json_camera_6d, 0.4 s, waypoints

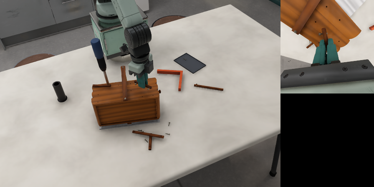R 11 -40 1063, 9 70 71, 55 -63 56, 8. Camera 920, -8 -71 -70
{"arm": {"position": [0.011, -0.040, 1.063], "rotation": [-0.834, -0.337, 0.437, 0.545, -0.626, 0.557], "gripper": 0.008}}

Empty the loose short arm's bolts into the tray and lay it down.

{"arm": {"position": [0.054, -0.103, 1.093], "rotation": [-0.995, 0.009, 0.103, 0.064, -0.732, 0.679], "gripper": 0.004}}
